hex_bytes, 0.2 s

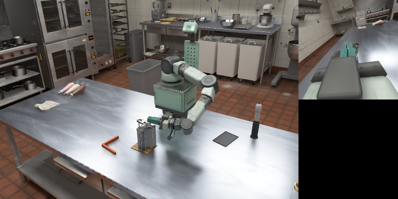R -27 753 1313, -93 -5 36, 36 3 93, 6. Camera 947, -2 43 90, 100 4 0

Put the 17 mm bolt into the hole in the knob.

800800800800800800C67
